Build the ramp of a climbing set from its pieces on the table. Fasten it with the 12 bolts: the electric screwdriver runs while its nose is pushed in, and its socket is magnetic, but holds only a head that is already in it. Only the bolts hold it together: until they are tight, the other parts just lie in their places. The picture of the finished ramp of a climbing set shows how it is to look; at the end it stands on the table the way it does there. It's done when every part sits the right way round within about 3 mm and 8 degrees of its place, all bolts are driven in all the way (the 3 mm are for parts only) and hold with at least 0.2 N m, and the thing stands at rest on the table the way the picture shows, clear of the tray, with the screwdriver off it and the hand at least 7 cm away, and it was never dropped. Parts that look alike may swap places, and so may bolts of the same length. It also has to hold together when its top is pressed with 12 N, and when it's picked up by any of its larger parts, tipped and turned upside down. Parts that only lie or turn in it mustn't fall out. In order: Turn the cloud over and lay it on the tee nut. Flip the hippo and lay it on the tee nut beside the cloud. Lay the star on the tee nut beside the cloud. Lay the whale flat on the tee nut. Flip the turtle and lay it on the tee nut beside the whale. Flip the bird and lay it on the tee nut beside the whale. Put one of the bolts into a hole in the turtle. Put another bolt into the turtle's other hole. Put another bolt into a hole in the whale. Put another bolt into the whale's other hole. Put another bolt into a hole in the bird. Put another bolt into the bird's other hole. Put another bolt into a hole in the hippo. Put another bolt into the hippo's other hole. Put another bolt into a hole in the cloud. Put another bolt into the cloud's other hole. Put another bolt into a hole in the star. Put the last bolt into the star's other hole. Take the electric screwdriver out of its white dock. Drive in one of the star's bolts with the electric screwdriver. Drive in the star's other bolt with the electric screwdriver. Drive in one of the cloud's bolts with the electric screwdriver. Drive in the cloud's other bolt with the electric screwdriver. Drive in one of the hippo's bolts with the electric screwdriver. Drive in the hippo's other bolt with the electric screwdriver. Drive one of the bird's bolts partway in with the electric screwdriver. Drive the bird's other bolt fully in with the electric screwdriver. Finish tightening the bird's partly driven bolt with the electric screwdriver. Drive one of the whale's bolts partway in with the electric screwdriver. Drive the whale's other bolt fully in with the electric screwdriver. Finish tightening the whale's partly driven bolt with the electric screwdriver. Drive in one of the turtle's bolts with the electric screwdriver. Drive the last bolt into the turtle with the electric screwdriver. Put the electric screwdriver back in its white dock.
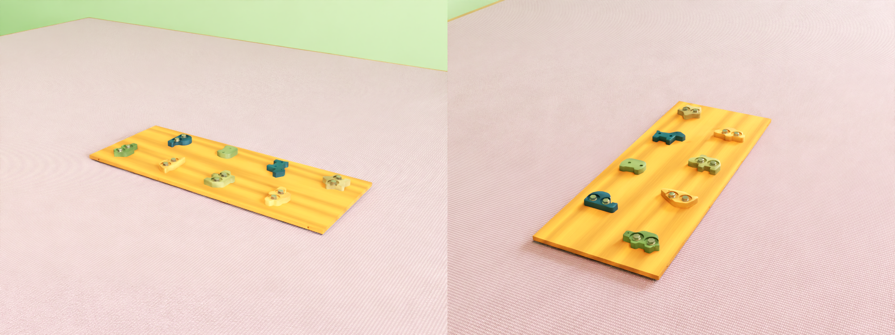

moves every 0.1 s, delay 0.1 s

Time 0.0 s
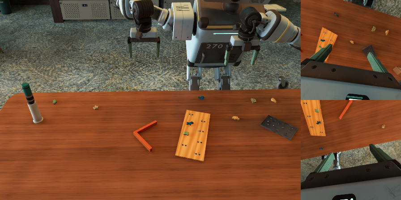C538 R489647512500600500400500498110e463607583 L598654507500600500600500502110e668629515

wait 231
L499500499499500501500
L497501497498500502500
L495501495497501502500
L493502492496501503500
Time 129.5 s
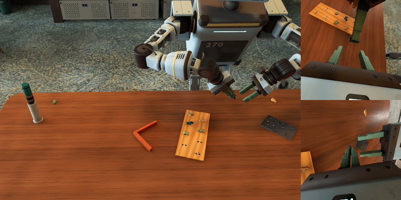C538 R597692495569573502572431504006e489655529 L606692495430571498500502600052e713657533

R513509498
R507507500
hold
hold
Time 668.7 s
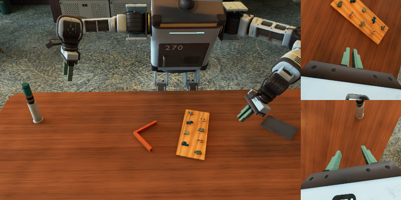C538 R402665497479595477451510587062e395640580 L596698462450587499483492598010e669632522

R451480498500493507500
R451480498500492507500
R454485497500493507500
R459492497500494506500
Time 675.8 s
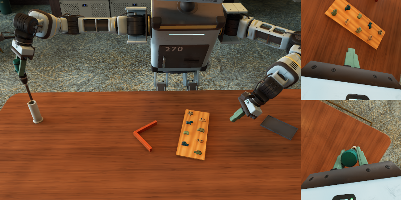C538 R354651488469591472433500575033e394634570 L587700462445583502490491599000e666636518

R537490501501494500500 L490502500
R544499502501492499500 L490502500500502502500e495499495
R549503503502491499500e500506507 L490501500500502502500
R550504504502491499500 L490502500499502502500
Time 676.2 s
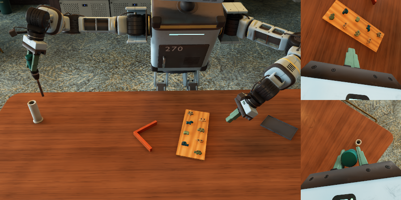C538 R368648488471591470427500569033e394633572 L583701462443582502493492599000e664636516

R550505503501491499500 L490503500499502502500
R551504503501491499500 L489500499499502502500
R552505503502492498500 L489502500500502502500
R551505502502492498500 L490502500
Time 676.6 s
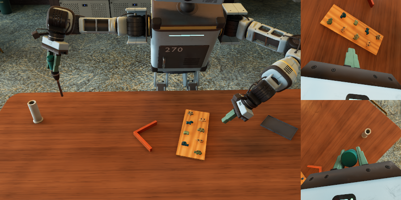C538 R390650489476592469419499559033e394635574 L578702462441581503496493600000e662638514

R551505502501491499500 L491503500500501502500
R552505503501491499500 L490503500499502502500e494501496
R552505503501491499500e500496488 L490502500499502502500
R552505502500491499500 L490502500499502502500
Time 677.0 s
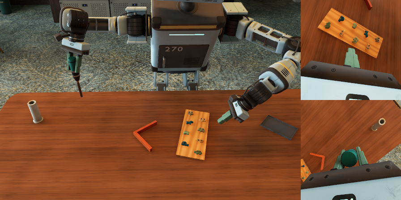C538 R415652490482593467411499546033e394633571 L573702462438579505499494600000e660639512

R551506501501491499500 L491504500500502502500
R551504500500491499500e502488477 L490499498499502502500
R551505501500491499500 L490502499500501502500
R551506502501491499500e505484473 L490502500499501502500
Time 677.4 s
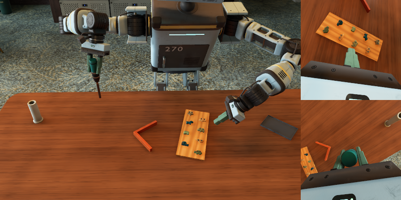C538 R437654490486593465406499534033e394631563 L569703462436577506502494600000e657641511

R552506502501491499500 L491504500499502502500
R552505502500492499500e510482467 L490501499499502502500
R551506503500492499500 L490504501500502502500
R550501502499491499500e517480463 L490500499
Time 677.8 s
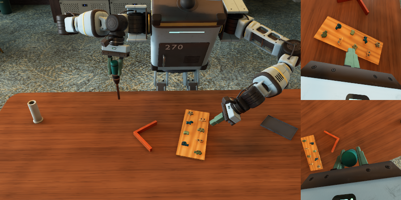C538 R460657491492593465402500522033e398624549 L564705462434575507505495600000e654642509

R551502503500491499500 L490502499500501502500
R550502503499491500500 L490502499499502502500
R550504503499491500500e530481460 L491501499499502502500
R550506503499491499500 L490502500499502502500
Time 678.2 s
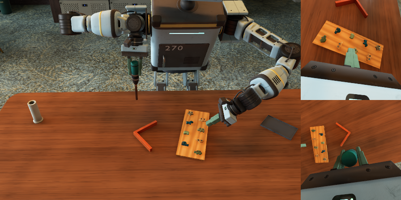C538 R479658492496593463401500510033e407616531 L560705461433573508507496600000e652644507

R549505503499492499500 L490502501499502502500
R550505503499491499500 L490501499499501502500
R550506502499491500500e544488465 L491504500500501502500
R549504502499492500500 L491502500499502502500
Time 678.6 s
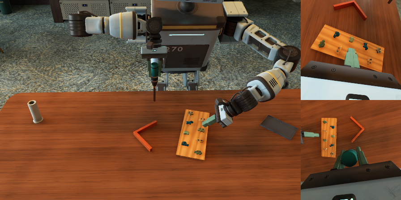C538 R504662493503592462400501495033e423610513 L556707461430571509510497599000e650647506

R549503502499492500500 L490501500499502502500
R551503504499491499500e549493476 L489502500499501502500
R551503504498491499500 L489502500499501502500
R549503503498491500500 L490502500499502502500
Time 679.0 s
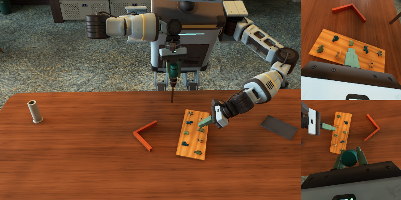C538 R526663494508592461402501483033e444606500 L551707461429569510513499599000e647649505

R542507503498493500500 L491505500500502502500
R533511503498494500500 L492506500500501502500
R520517501e521506494 L494513500
R509522500500498499500 L497518499
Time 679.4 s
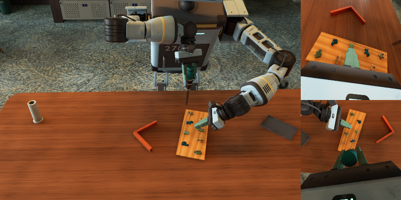C538 R543668495511591459404500473033e463606494 L547710461427567511515499599000e644652504

R502520500 L499519501e496508500
R500514500 L500514501
R499507500 L500508501
R500502501
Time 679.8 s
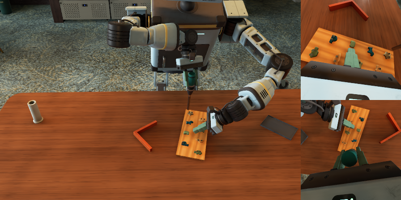C538 R544676494512591459404501472033e466610492 L547717462427567511515499599000e642656503

L501500500499501500500
hold
L500500500500500500500
hold
L500500500
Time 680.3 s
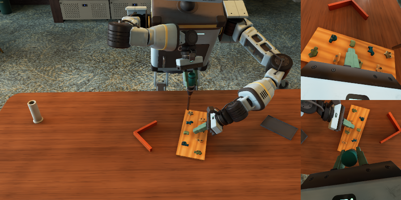C538 R544676495512591459404501472033e466611492 L547717462427567511515500599000e642656504

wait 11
L500502500
L500505500
L500506500
L501506500
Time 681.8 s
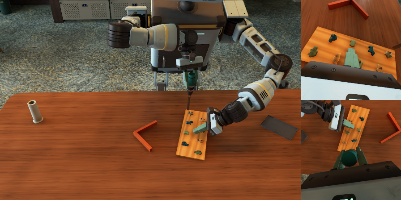C538 R544676495512591459404501472033e466611492 L547718462427567511515500599000e642657504

L501507500
L500507500
L500507500
L501510501
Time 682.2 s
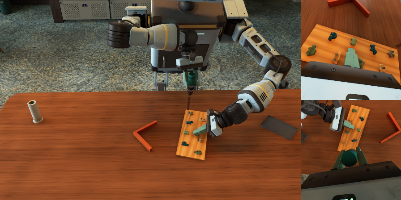C538 R544676495512591459404501472033e466611492 L547720461427567511515500599000e642658504

L501511501
R500500499 L501512502501500499500
hold
L502513502
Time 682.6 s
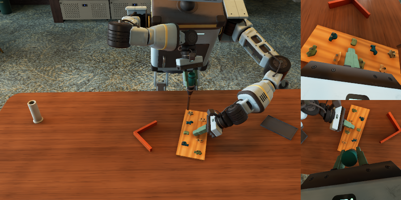C538 R544676495512591459404501472033e466611492 L547720461425566511515501599000e641659504

hold
L502512502
hold
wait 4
Le498526510
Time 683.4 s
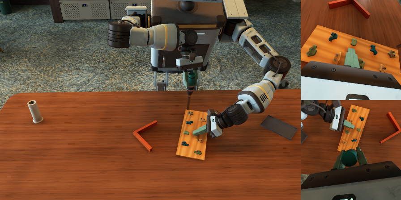C538 R544676495512591459404501472033e466611492 L547720461425565511515501599000e642660504

hold
L502513502
hold
hold
hold
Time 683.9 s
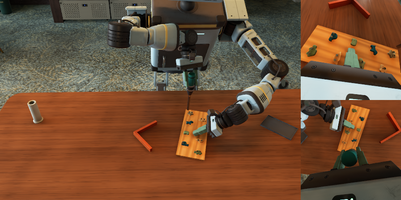C538 R544676495512591459404501472033e466611492 L547720461425565511515501599000e642665507

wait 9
R501500499
R503503500
R505505501500500501500
R506506502501500501500
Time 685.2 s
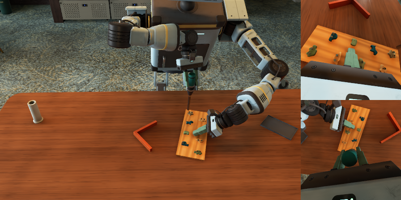C538 R545677495512591459404501472033e467611492 L547720461425565511515501599000e642665507

R506504501
R503502500
hold
hold
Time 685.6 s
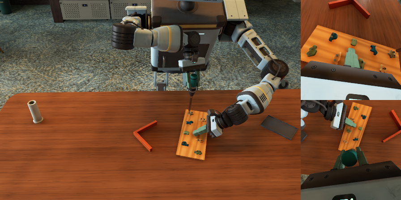C538 R547678496512591460404500472033e470612491 L547720461425565511515501599000e642665507

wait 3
R500500499
R500502499
R500504499
R500504499
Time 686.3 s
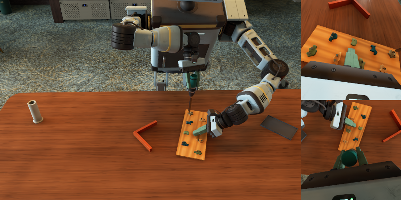C538 R547679496512591460404500472033e470613491 L547720461425565511515501599000e642665507

R500504499
R500504499
R500504499
R500504499
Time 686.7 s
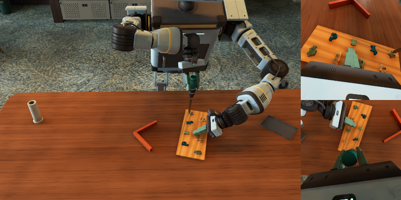C538 R547681496512591460404500472033e470614491 L547720461425565511515501599000e642665507

R500504499
hold
hold
R500504499
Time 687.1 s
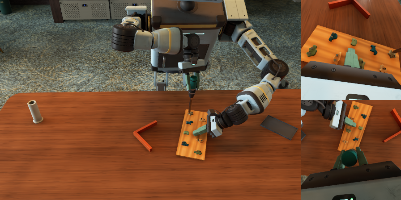C538 R547681496512591460404500472033e470614491 L547720461425565511515501599000e642665507

hold
hold
hold
R499503499
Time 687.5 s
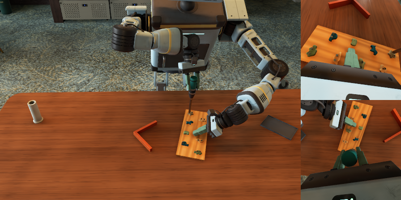C538 R547681496512591460404500472033e470614491 L547720461425565511515501599000e642666507

R499504499
hold
hold
R500504499
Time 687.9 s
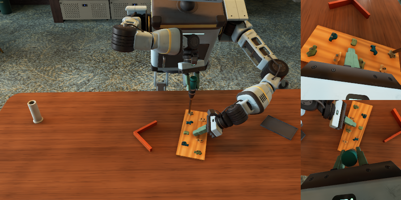C538 R547682496512591460404500472033e470614491 L547720461425565511515501599000e642665507

hold
hold
hold
hold
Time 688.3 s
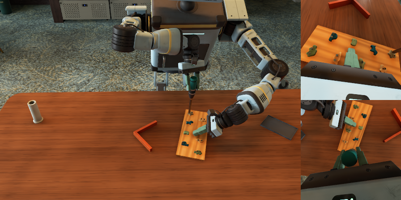C538 R547682496512591460404500472033e470614491 L547720461425565511515501599000e642665507

R500504499
hold
hold
hold
